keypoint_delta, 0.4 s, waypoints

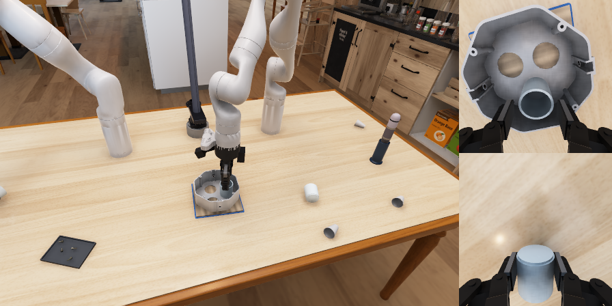R -725 619 581, 1 100 -1, -94 1 34, 42. L 4 596 642, -1 100 -1, 7 1 100, 53. Camera 1438, 1 61 79, 100 -2 0

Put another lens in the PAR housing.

R559471498518493509546502513 L495457500481501504494499489
